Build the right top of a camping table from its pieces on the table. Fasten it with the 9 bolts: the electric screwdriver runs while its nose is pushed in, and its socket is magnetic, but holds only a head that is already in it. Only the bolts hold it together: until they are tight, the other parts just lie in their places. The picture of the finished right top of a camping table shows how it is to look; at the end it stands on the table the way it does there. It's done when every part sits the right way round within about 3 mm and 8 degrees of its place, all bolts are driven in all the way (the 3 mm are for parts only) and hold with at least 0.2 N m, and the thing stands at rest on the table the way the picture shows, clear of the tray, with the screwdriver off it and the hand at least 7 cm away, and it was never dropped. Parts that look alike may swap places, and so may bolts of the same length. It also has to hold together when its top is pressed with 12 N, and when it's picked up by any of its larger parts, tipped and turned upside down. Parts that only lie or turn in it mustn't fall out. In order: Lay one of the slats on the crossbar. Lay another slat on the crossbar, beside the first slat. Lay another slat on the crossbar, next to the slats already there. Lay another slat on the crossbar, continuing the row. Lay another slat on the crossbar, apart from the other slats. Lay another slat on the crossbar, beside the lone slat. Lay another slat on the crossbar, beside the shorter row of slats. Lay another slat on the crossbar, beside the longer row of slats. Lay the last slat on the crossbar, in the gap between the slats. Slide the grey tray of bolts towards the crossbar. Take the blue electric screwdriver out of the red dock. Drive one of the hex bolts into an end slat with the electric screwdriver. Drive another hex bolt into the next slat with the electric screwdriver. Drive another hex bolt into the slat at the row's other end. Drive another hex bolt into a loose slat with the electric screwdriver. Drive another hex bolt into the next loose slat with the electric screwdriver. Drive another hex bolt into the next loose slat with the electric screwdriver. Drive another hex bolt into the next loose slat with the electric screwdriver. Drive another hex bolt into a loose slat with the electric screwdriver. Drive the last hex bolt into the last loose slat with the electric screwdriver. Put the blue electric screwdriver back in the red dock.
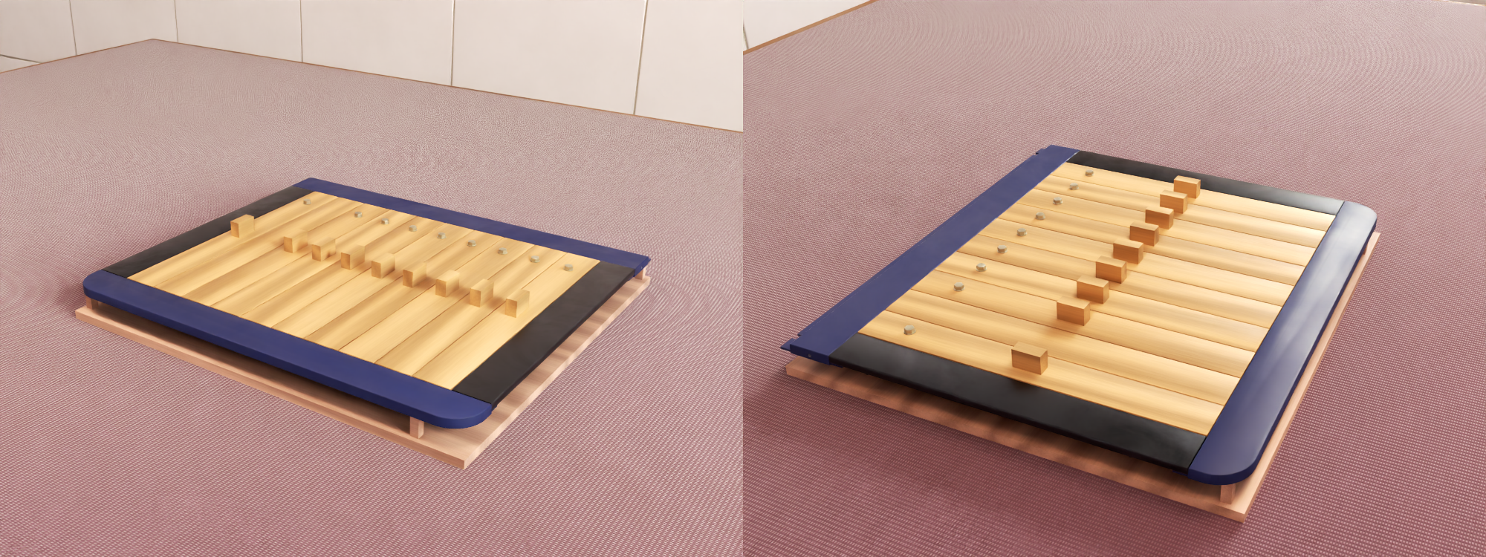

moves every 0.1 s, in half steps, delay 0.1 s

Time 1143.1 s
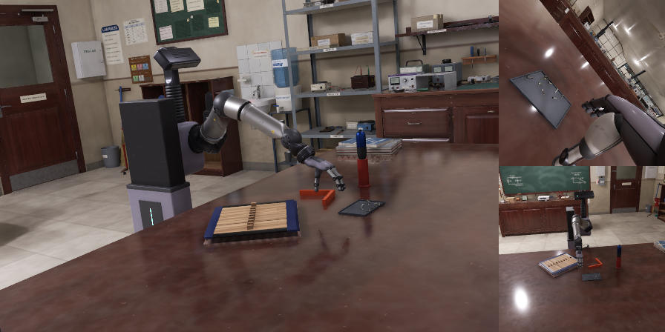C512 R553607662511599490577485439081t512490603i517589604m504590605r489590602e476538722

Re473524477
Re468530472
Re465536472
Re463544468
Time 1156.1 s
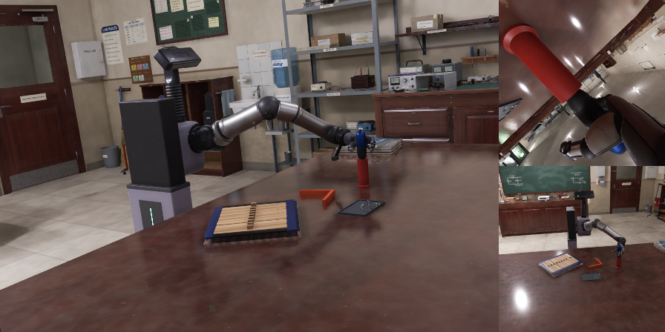C512 R593593725484510402599505485054t512508604i517575605m504575605r490579602e515548750

Rt500504500i500495500m500495500r500495500
Rt500503500i501495500m500495500r500495500
Rt500503500i501495500m500495500r500495500
Rt500503500i500495500m500495500r500495500
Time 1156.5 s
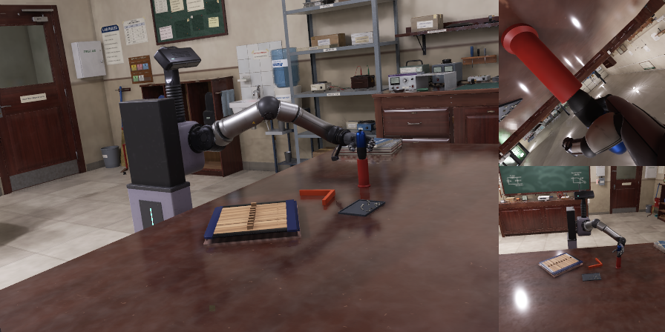C512 R593593725484510402599505485043t512514604i517569605m504569605r490573602e515548750

Rt500503500i500495500m500495500r500495500
Rt500503500i500495500m499495500r500495500
Rt500503500i500495500m499496500r500495500
Rt500503500i500495500m500495500r500495500
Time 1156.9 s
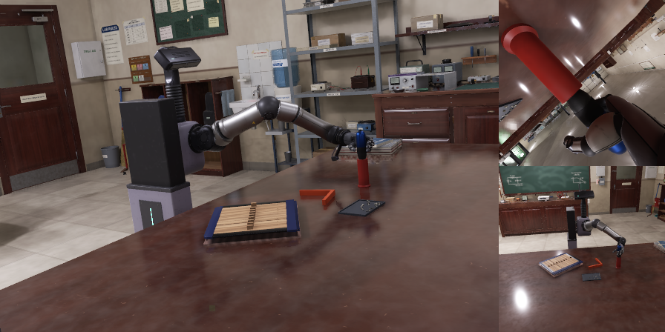C512 R593593725484510402599505485034t512517604i518563605m504563605r490567602e515548750

Rt500503500i500495500m500495500r500495500
Rt500503500i500495500m500496500r500495500
Rt500503500i500495500m500496500r500495500
Rt500504500i500501500m500495500r500495500
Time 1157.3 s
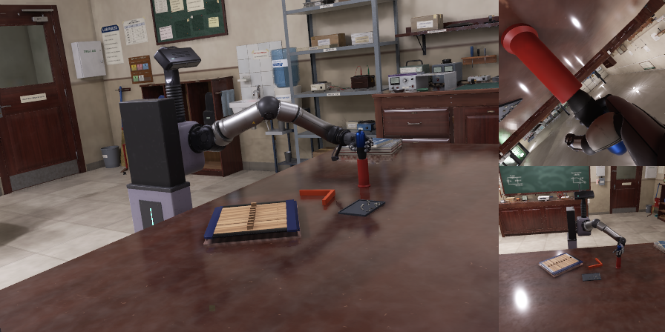C512 R593593725484510402599505485025t512520604i518557605m503558605r490561602e515548750

Rt500504500i500502500r500495500
Rt500504500m500495500r500495500
Rt500504500m500495500r500495500
Rt500504500m500495500r500495500
